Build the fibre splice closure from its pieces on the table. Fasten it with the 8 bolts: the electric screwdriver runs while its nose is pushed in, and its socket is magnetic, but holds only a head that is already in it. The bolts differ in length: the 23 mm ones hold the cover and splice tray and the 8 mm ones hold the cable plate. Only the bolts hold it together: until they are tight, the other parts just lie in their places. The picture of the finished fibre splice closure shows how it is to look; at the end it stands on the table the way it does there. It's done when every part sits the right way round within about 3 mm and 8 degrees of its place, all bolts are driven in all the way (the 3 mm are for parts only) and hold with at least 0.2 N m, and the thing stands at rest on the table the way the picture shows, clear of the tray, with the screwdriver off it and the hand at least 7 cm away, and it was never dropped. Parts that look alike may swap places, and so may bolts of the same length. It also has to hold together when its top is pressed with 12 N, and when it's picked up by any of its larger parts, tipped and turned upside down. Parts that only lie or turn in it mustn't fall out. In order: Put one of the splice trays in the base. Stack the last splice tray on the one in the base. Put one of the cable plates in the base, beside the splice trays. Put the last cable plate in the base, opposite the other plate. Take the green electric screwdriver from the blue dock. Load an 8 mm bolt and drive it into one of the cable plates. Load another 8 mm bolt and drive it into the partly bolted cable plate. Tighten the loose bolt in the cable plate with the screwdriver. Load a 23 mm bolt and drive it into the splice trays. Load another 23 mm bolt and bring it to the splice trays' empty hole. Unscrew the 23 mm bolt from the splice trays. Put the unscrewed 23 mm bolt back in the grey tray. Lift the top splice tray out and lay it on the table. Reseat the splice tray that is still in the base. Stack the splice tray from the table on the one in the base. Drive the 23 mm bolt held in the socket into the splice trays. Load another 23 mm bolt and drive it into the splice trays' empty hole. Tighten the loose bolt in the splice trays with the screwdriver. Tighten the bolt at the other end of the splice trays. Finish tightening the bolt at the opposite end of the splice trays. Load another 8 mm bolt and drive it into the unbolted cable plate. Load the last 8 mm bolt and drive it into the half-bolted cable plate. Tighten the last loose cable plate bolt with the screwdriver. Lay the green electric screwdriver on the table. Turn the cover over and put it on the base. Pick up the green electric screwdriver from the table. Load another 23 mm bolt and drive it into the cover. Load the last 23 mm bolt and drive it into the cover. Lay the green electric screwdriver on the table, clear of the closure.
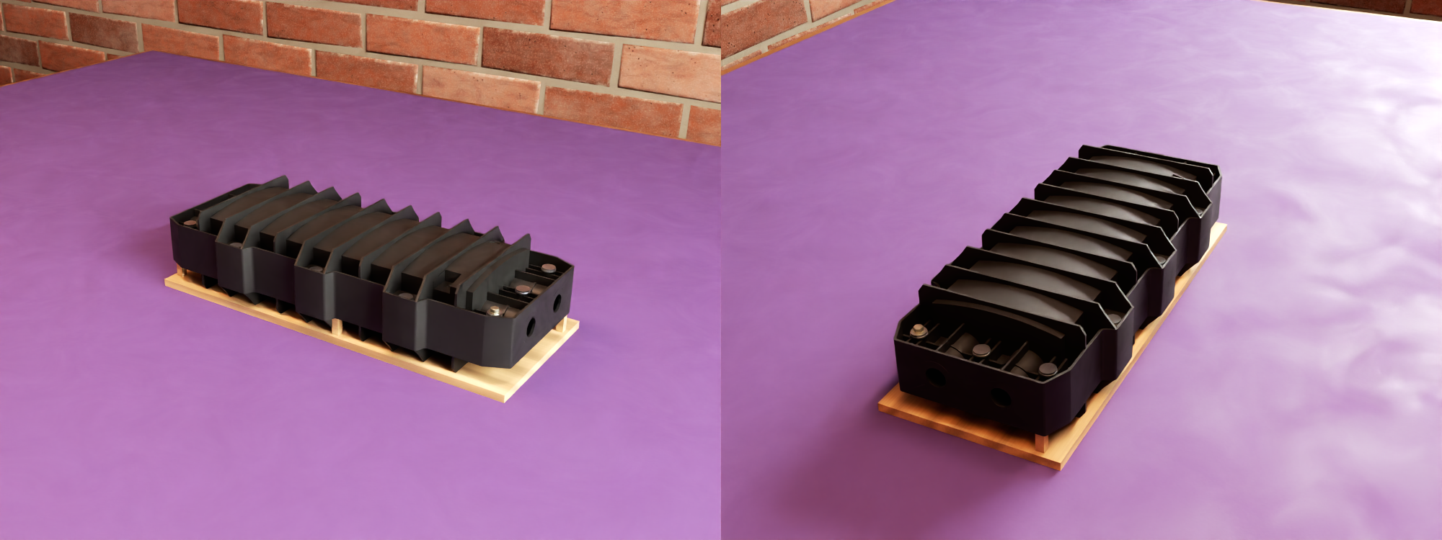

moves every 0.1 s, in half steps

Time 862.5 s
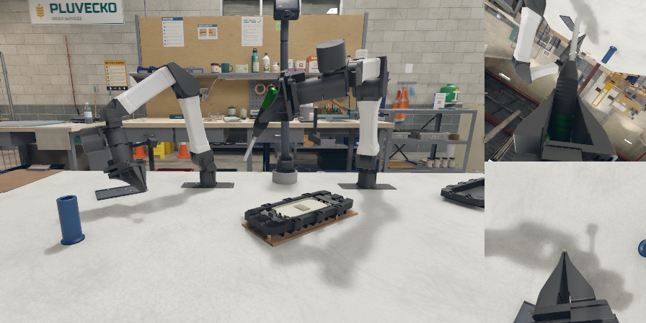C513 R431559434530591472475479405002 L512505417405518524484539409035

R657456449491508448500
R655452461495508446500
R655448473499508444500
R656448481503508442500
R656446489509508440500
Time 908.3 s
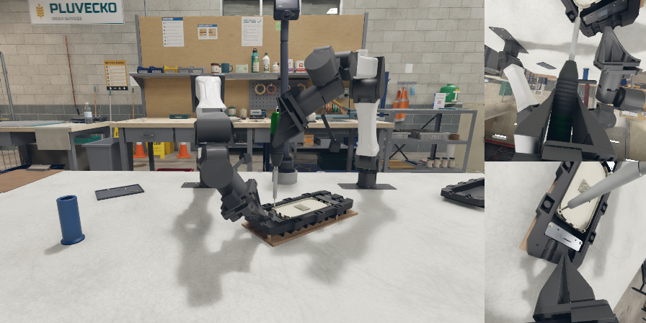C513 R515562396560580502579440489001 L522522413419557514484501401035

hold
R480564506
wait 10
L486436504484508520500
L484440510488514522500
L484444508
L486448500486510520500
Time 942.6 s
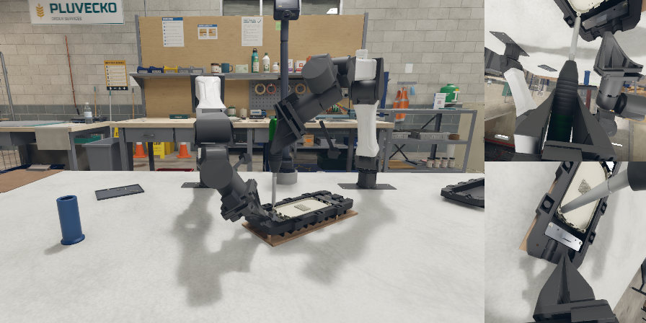C513 R515562396561579502579440489001 L521527412420558516482502402035

hold
hold
hold
hold
hold
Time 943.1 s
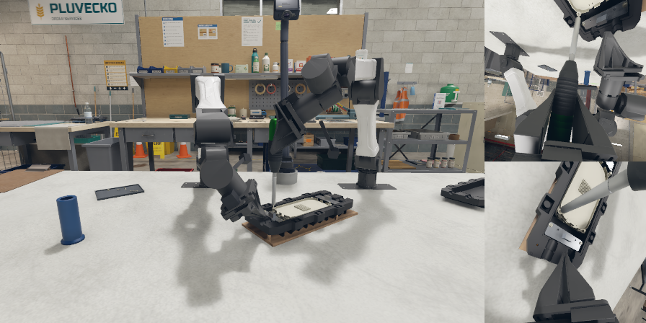C513 R515562396561579502579440489001 L521527412420558516482502402035

hold
hold
hold
hold
L492506494
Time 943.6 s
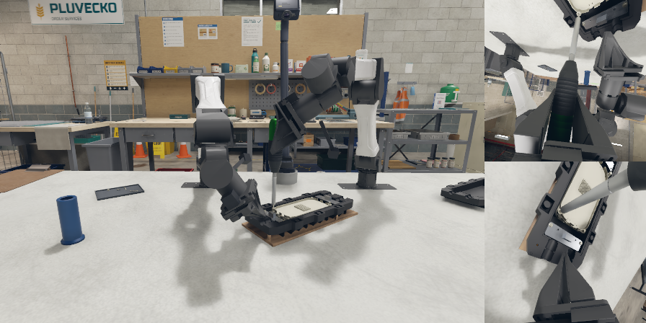C513 R515562396561579502579440489001 L521527412420558516481502402035

L492466500492502510500
L494422506484502520500
L498414502482498518500
L502418496482494514500
L500418498482496516500
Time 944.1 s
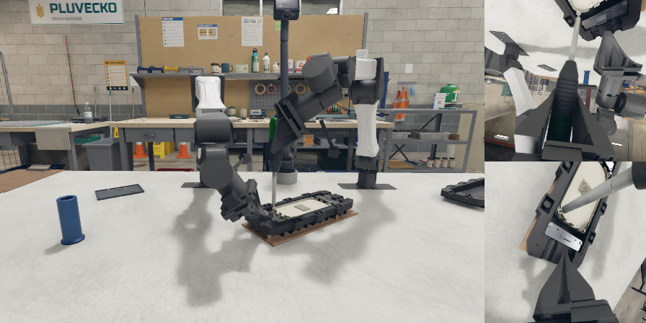C513 R515562396561579502579440489001 L521525412420558515482502402035

L496424502484502518500
L490456500490504514500
L486492496496504508500
L486506494500504506500
L488514494502504504500
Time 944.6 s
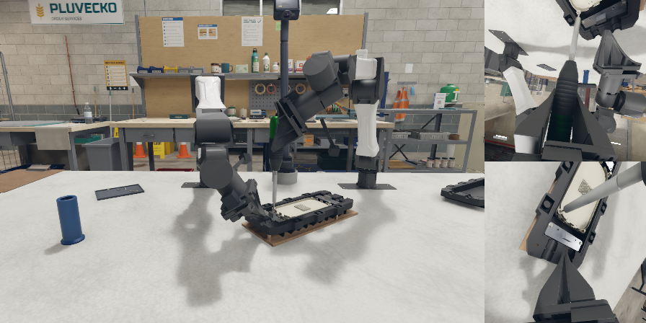C513 R515562396561579502579440489001 L521525412420558515483502402035

L490518494502504502500
L490520494502504502500
L490512496502504502500
hold
hold
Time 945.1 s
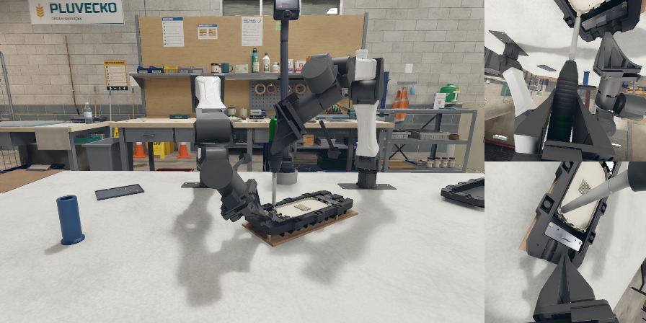C513 R515562396561579502579440489001 L521527411420558516483503402035

hold
hold
hold
hold
hold
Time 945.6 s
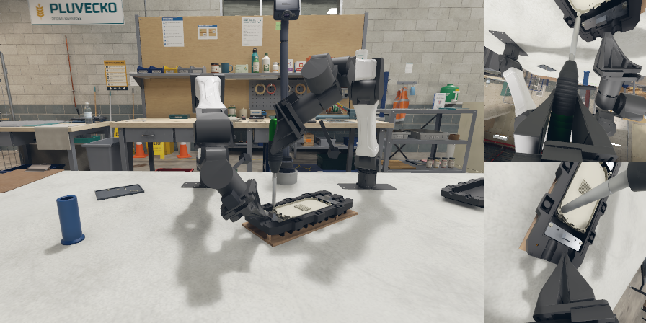C513 R515562396561579502579440489001 L521527411420558516482503402035

hold
hold
hold
hold
hold
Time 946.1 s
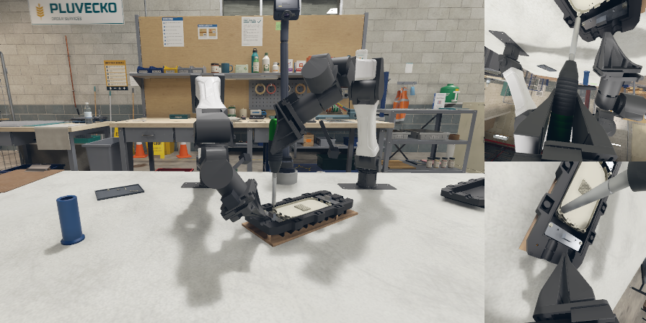C513 R515562396561579502579440489001 L521527411420558516482503402035

hold
hold
hold
hold
hold
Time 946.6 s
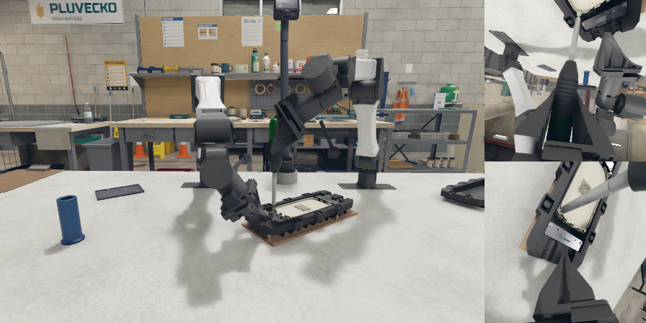C513 R515562396561579502579440489001 L521527411420558516482503402035

hold
hold
hold
hold
hold
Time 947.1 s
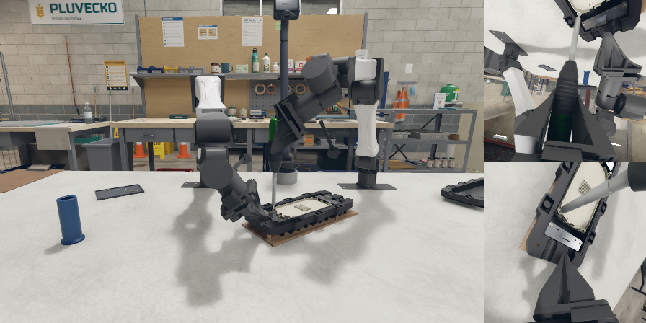C513 R515562396561579502579440489001 L521527411420558516482503402035

hold
hold
hold
hold
hold
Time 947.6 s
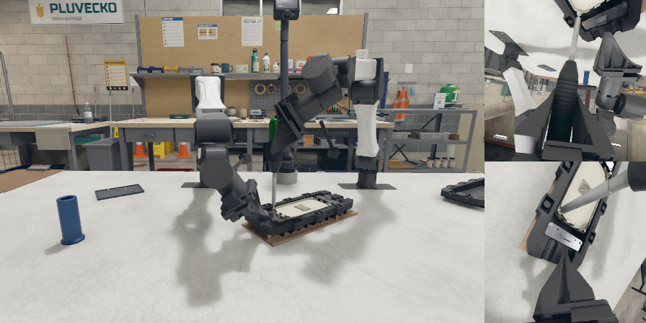C513 R515562396561579502579440489001 L521527411420558516482503402035

hold
hold
hold
hold
hold
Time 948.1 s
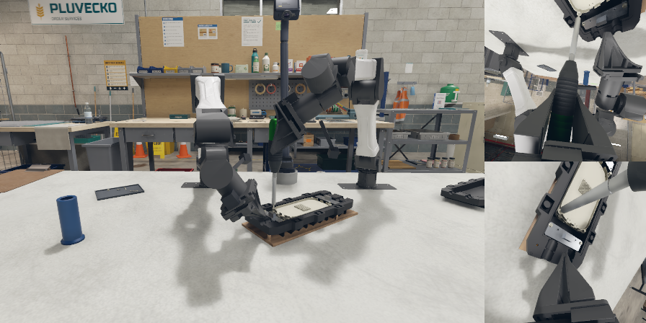C513 R515562396561579502579440489001 L521527411420558516482503402035

hold
hold
hold
hold
hold
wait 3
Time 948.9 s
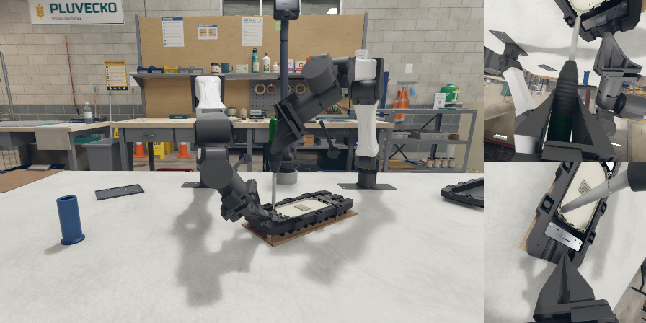C513 R515562396561579502579440489001 L521527411420558516482503402035

L494508496500502502500
L494470500494502510500
L496424506484504518500
L496412506480504522500
L494410504478506522500
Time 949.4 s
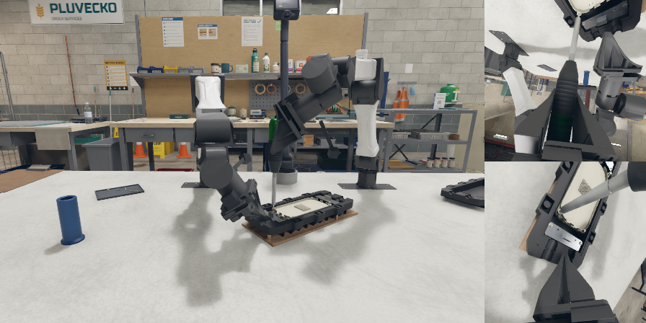C513 R515562396561579502579440489001 L521526411420558516482503402035

L494412502
L492418502482504520500
L488450498490504514500
L484486494496502508500
L486504492500502504500
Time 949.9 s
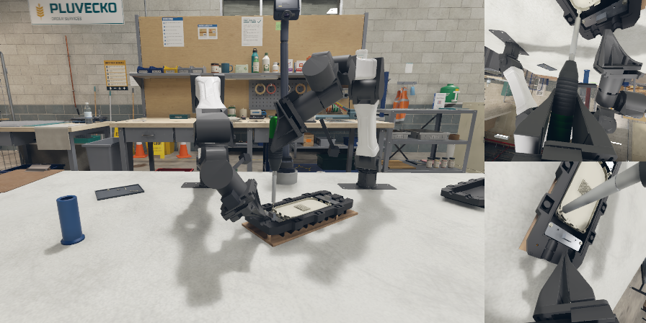C513 R515562396561579502579439489001 L521525412420558516482502402035

L488512492502502502500
L490516492
L492516492502502500500
L492510494
hold
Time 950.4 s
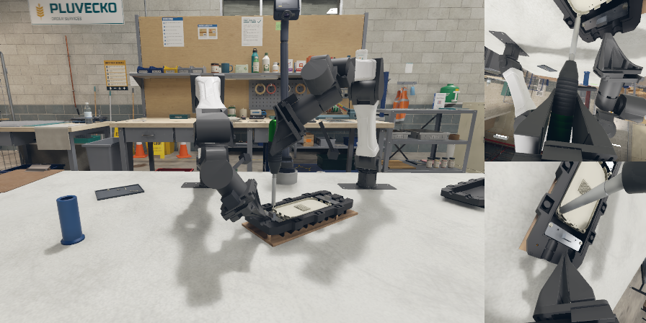C513 R515562396561579502579439489001 L521527411421558516482504402035

hold
hold
hold
hold
hold
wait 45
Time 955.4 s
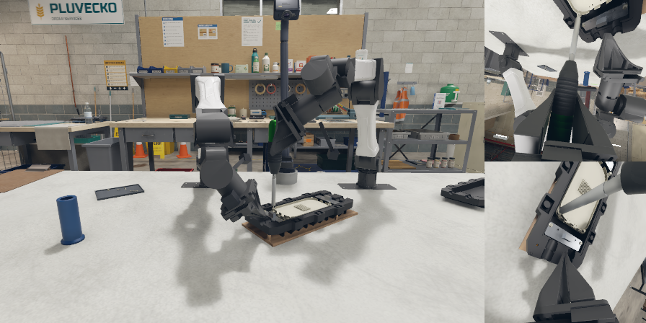C513 R515562396561579502579439489001 L521527411420558517482504402035

hold
hold
hold
hold
hold
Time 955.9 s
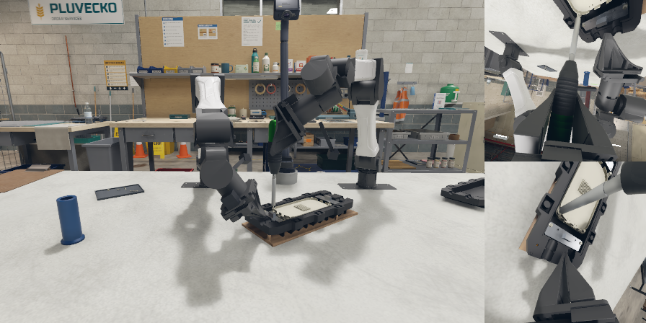C513 R515562396561579502579439489001 L521527411420558517482504402035

hold
hold
hold
hold
hold
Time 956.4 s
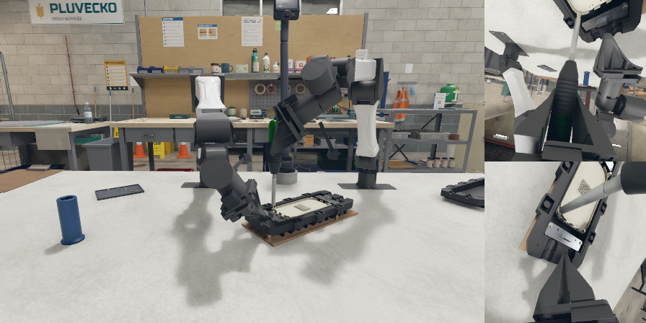C513 R515562396561579502579439489001 L521527411420558517482504402035

hold
hold
hold
hold
hold
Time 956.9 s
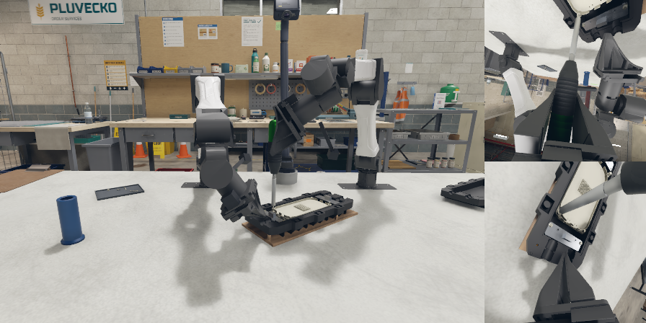C513 R515562396561579502579439489001 L521527411420558517482504402035

hold
hold
hold
hold
hold
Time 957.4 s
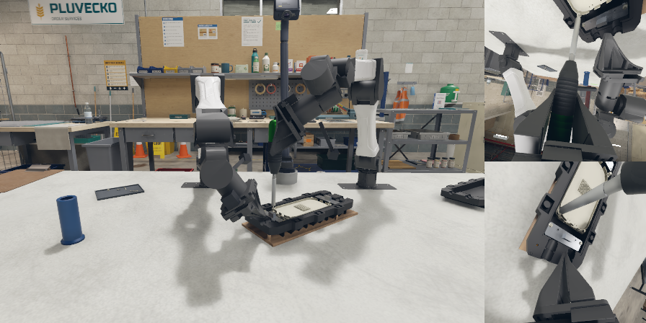C513 R515562396561579502579439489001 L521527411420558517482504402035

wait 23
L494494496498502504500
L492454502490502512500
L492418506484502520500
L496414500482498518500
L500418494482494514500
L498418496482498516500
L494426500484502518500
L488458496490504512500
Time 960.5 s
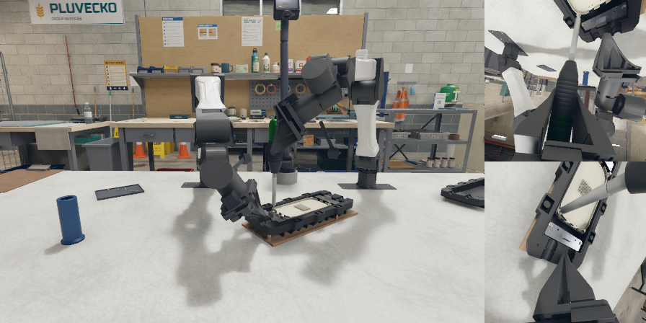C513 R515562396561579502579439489001 L521527411420558516483503401035

L484488494496504508500
L484498492498504506500
L486504492500502504500
L488508492
L488506492500502502500
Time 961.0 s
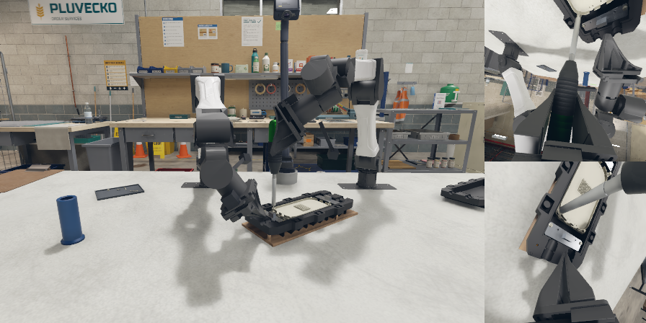C513 R515562396561579502579439489001 L521527411420558516483504402035

hold
hold
hold
L490506492
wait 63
L490504492
L490472496494502510500
L492426500486504518500
L496414496480500520500
L500416488476498516500
L498416490
L496414496480502518500
L490438496488504516500
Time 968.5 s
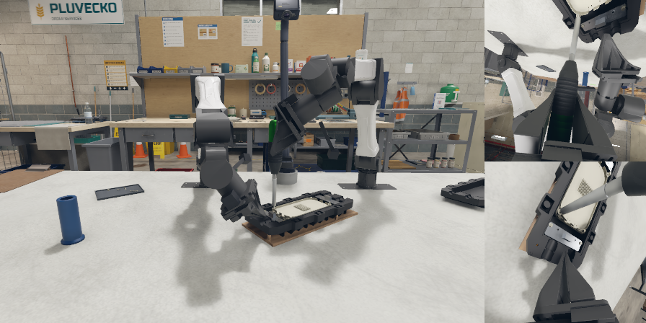C513 R515562396561579502579439489001 L521527411420559515483503401035

L484474492494504510500
L484490492498504506500
L484498492500502506500
L486502492500502504500
L488506492
L490506492500502502500
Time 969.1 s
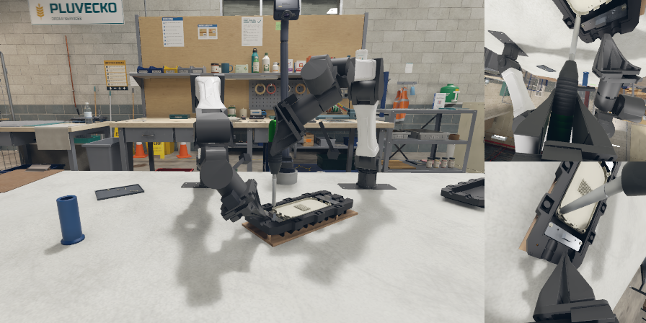C513 R515562396561579502579439489001 L521527411421559516483504401035

hold
hold
hold
hold
L490506490
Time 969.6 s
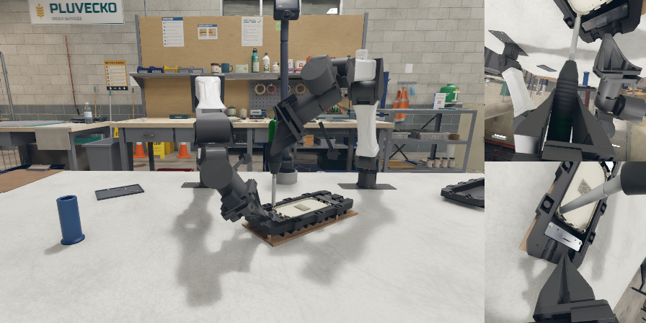C513 R515562396561579502579439489001 L521527411421559516483504402035

hold
hold
hold
hold
hold
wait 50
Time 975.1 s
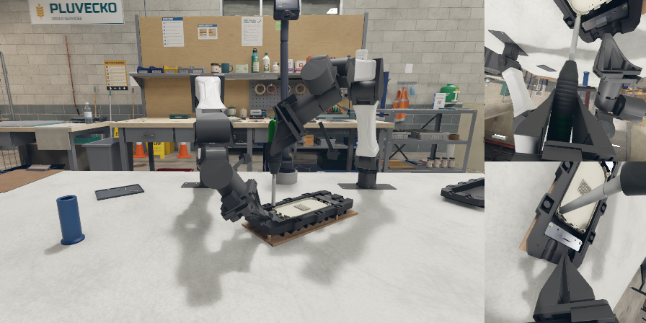C513 R515562396561579502579439489001 L521527411421559516483504402035

hold
hold
hold
hold
hold
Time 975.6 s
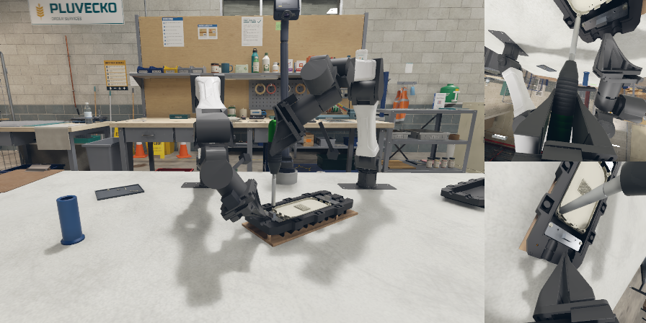C513 R515562396561579502579439489001 L521527411421559516483504402035

hold
hold
hold
hold
hold
hold
